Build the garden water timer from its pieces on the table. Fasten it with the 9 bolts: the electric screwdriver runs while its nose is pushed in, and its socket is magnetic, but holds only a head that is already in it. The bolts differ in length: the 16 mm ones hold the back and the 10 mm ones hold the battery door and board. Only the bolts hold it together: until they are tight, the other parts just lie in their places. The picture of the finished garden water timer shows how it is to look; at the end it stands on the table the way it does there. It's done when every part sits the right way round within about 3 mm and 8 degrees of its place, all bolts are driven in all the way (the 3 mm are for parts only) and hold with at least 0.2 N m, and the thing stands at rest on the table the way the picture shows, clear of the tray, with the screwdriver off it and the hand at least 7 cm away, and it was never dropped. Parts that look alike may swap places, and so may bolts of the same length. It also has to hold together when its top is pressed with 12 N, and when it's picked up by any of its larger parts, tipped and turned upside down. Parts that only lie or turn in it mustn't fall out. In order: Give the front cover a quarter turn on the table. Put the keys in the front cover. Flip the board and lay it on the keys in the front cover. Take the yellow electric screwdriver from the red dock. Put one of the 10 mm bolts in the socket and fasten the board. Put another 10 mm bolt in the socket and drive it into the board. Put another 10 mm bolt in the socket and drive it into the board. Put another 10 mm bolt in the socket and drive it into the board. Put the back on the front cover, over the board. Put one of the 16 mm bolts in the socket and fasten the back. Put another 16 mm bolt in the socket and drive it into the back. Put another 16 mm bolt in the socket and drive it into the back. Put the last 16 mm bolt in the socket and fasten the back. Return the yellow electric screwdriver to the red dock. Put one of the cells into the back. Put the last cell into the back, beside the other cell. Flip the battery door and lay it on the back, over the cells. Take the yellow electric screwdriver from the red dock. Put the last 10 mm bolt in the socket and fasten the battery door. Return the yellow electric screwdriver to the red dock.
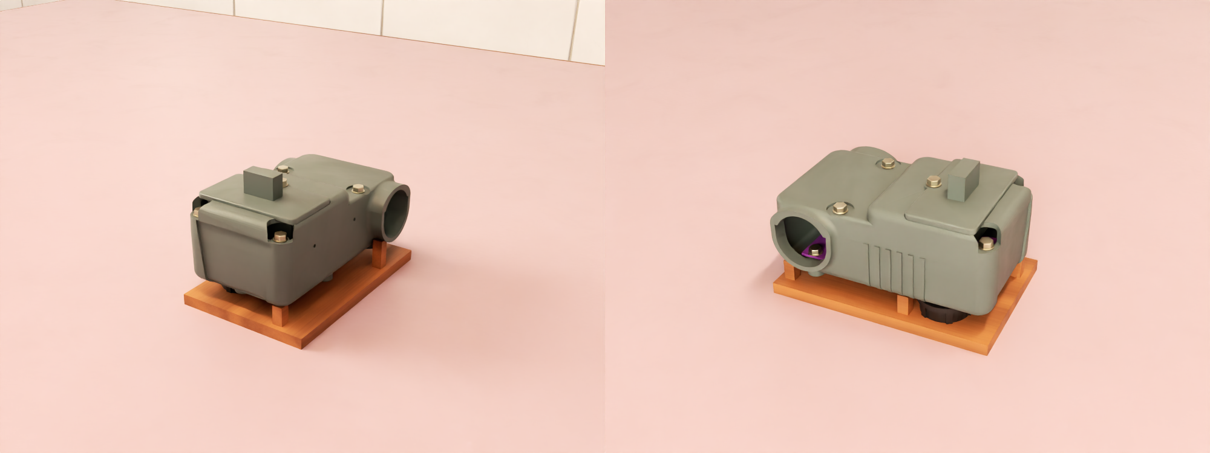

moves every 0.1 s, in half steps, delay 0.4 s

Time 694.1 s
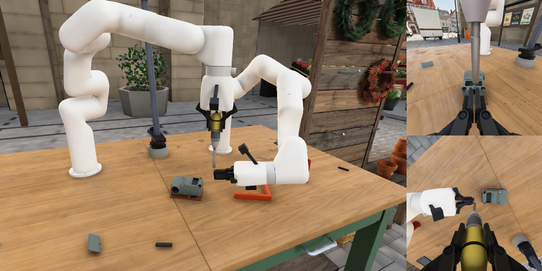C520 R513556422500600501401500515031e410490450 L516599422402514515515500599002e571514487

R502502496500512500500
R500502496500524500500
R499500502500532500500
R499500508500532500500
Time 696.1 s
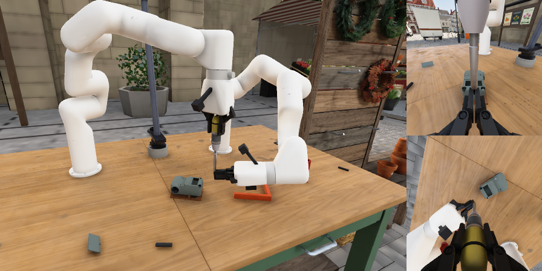C520 R513558422500600500422500562031e410490451 L516599422402514515515500599002e571514487

R503498499503462499500
R502500501500462500500
R502498501500462500500
R500498500500460500500
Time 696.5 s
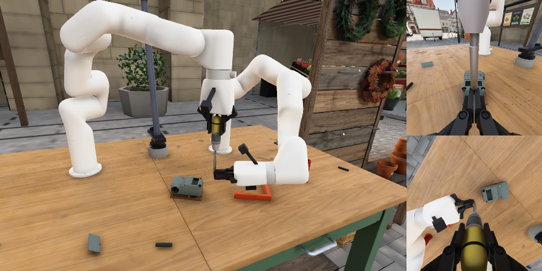C520 R513558421500600501407500537031e410490451 L516599422402514515515500599001e571514487

R501498498501460498500
R502496501500462500500
R502496501500462500500
R500498500500464500500
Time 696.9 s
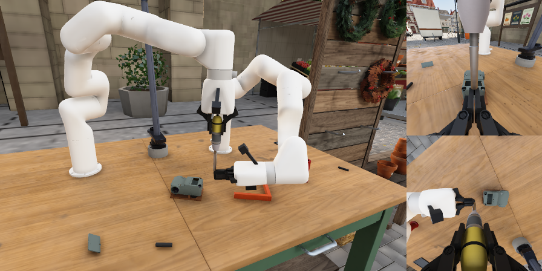C520 R513558421500600501400500508031e410491450 L516599422402514515515500599002e571514487

R500498500500484500500
R498496499500506500500
R498496499500516500500
R498498499502516501500
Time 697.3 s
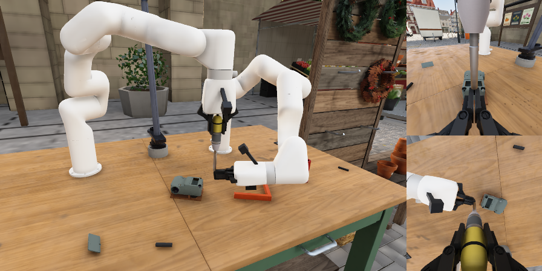C520 R514558421500600501402500480031e411491449 L516599422402514515515500599002e571514487

hold
R499498502500504500500
hold
hold
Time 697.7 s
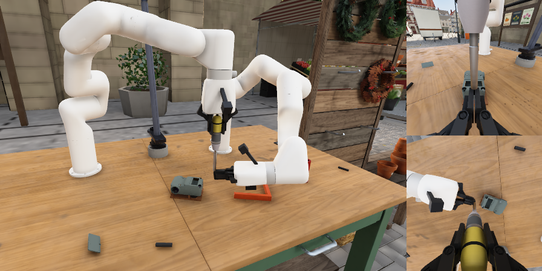C520 R513558421500600501402500483031e410491449 L516599422402514515515500599002e571514487

hold
hold
hold
hold
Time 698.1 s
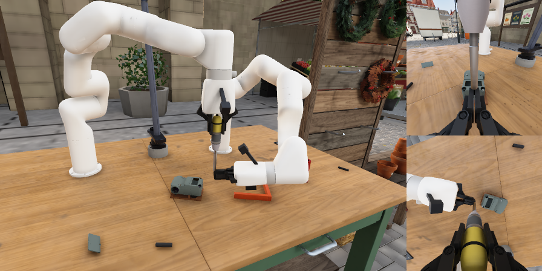C520 R513558421500600501401501485031e410491449 L516599422402514515515500599002e571514487

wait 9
L500502500500500500518
hold
hold
hold
hold
hold
hold
hold
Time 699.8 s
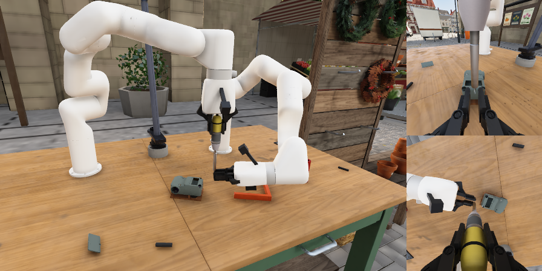C520 R513558422500600501401500485031e410491449 L516599422402514515515500599018e571514486

L503504499500500500517
L507516499
R493498501500502500500 L503528499499500497536
R481496505500506500500 L487534501499500493500
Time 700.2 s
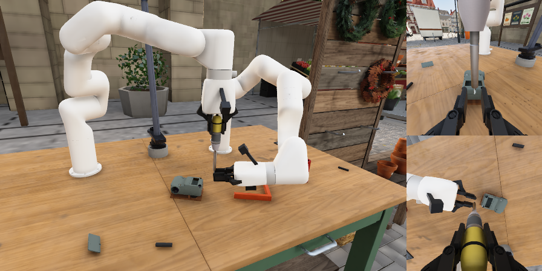C520 R513558421500600501401500485031e410491449 L516599422402514515515500599024e571514486

R467494510500510500500 L468530504497500488532
R457496514500512500500 L454526511498500484500
R450500520500514500500 L448518510498500480521
R448502519500516500500 L443516511496500479500
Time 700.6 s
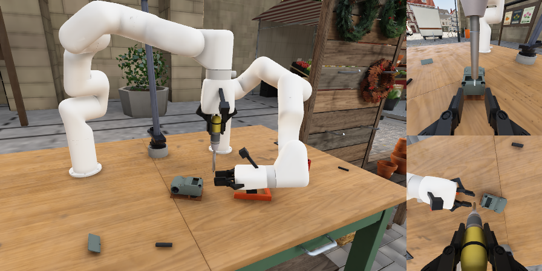C520 R511558422500600501401500487031e408490450 L516604421402516514515500599046e571517485

R446506519500516500500 L446516510496500483506
R447510517500516500500 L455514509498498488500
R448516519502516501500 L463510506
R452520521501514503500 L463508506499500497500
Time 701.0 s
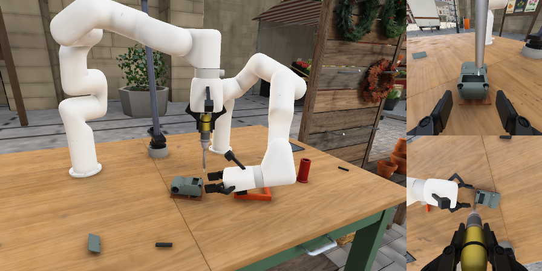C520 R503558425500600501400501496031e402486454 L507609423405527514515500599076e567513485

R456522516499514502500 L465508507
R467516512500510500500 L471506503
R477510508500506500500 L483506499
R490504504
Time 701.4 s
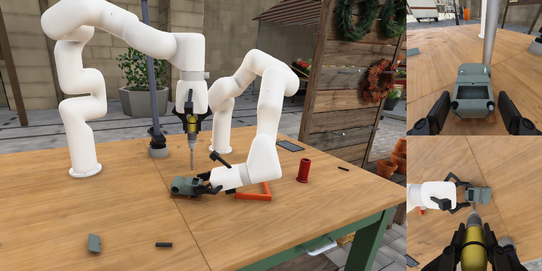C520 R492561429501600501400500508031e392482460 L497611425407534513514500599078e562509485

hold
hold
hold
R500500500 L500500500500500500460
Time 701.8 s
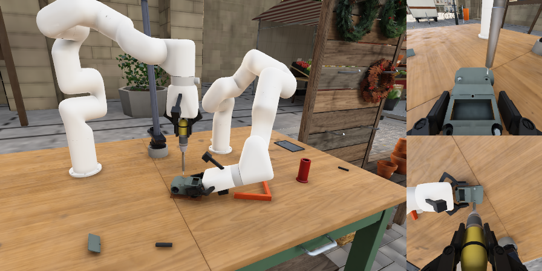C520 R485565431500600501401500515031e386481465 L492613425407534514515500599078e560509483

L500500500500500500460
L500500500500500500460
L500500500500500500460
L500500500500500500460
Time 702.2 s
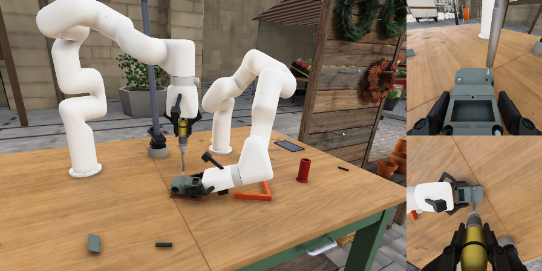C520 R485564431500600501401500514031e386481465 L492613425407534514515500599078e560509483

L500500500500500500490
L500500500500500500490
L500500500500500500490
hold
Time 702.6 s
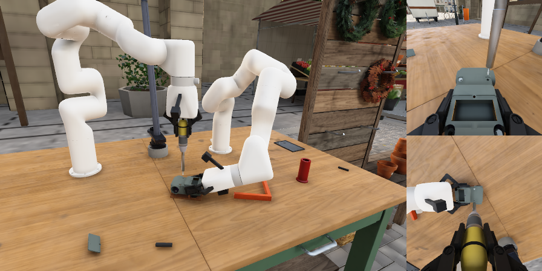C520 R485565431500600501401500514031e386481465 L492613425407534514515500599062e560509483

hold
hold
hold
hold
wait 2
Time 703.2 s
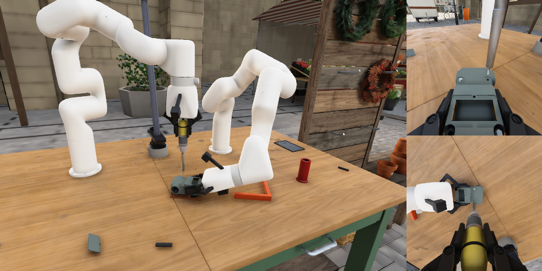C520 R485565431500600501401500514031e386481465 L492613425407534514515500599062e560509483

hold
hold
hold
hold
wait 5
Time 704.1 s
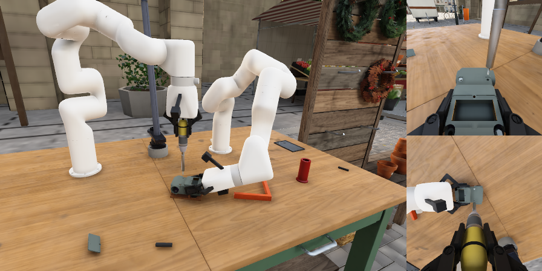C520 R485565431500600501401500514031e386481465 L492613425407534514515500599062e560509483

hold
hold
hold
hold
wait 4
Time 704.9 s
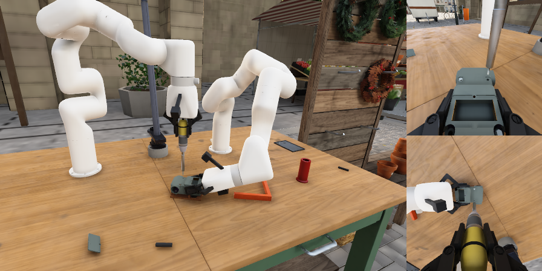C520 R485565431500600501401500514031e386481465 L492613425407534514515500599062e560509483

hold
hold
hold
hold
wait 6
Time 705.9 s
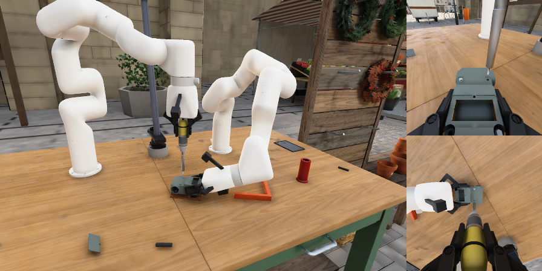C520 R485565431500600501401500514031e386481465 L492613425407534514515500599062e560509483

hold
hold
hold
hold
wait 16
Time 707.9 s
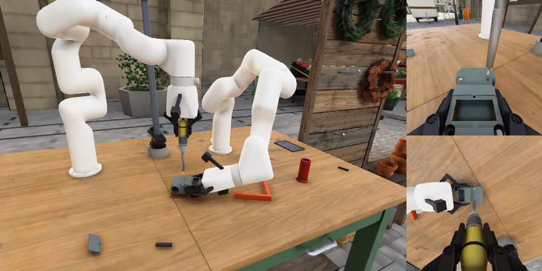C520 R485565431500600501401500514031e386481465 L492613425407534514515500599062e560509483

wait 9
R500500500
R502504501
R502508501
R501510503
R501510503
R500512500
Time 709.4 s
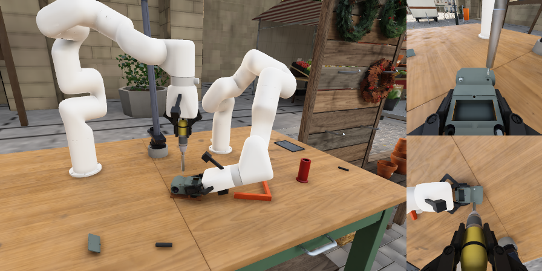C520 R485565431500600501401500514031e386481465 L492613425407534514515500599062e560509483

R501510498
R501508498
R500508500
R500500500
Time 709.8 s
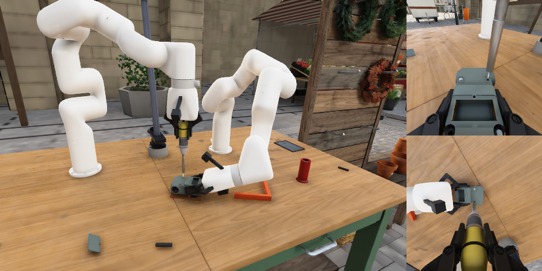C520 R485567432500600501401500515031e387481464 L492613425407534514515500599062e560509483

hold
hold
hold
hold
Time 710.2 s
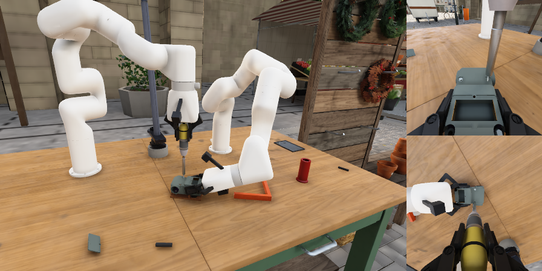C520 R486568431500600501401500514031e387481464 L492613425407534514515500599062e560509483

hold
hold
hold
hold
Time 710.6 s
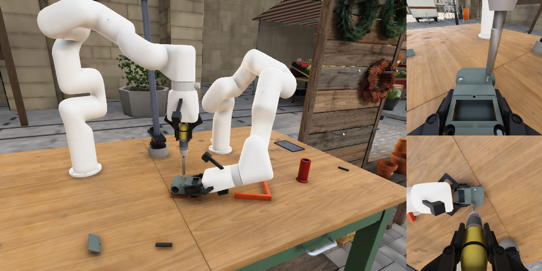C520 R486568431500600501401500514031e387481464 L492613425407534514515500599062e560509483

hold
R497500501
hold
R499502502
R499506502
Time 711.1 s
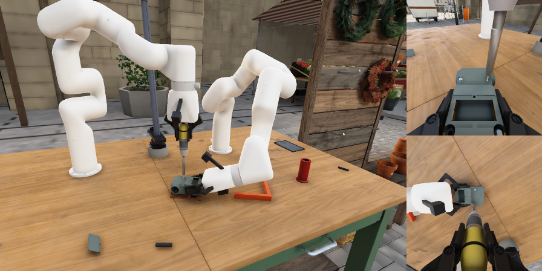C520 R486568431500600501401500514031e387481464 L492613425407534514515500599062e560509483

R499510502
R500500500
hold
hold
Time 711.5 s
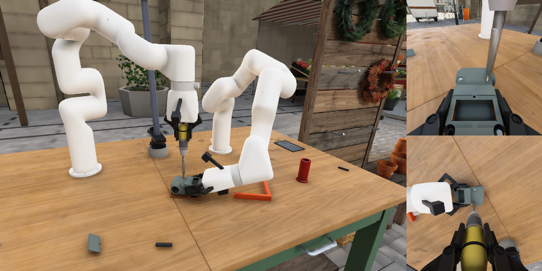C520 R485568431500600501401500515031e387481464 L492613425407534514515500599062e560509483

hold
hold
R500496500
hold
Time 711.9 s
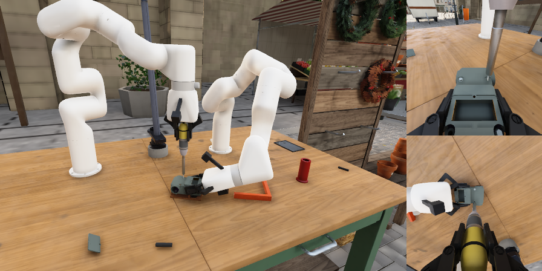C520 R485568432500600501401500514031e387481464 L492613425407534514515500599062e560509483

hold
hold
hold
R500496500
hold
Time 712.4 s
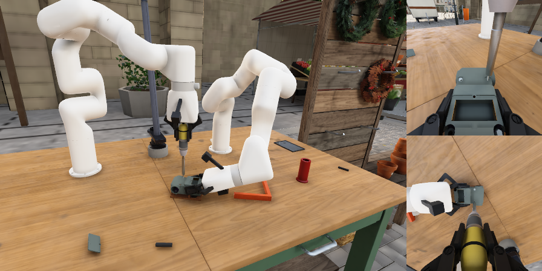C520 R485568432500600501401500514031e387481464 L492613425407534514515500599062e560509483

R500498500
R499504502
R497510501
R498510499
R501510498
R501508498
R500508500
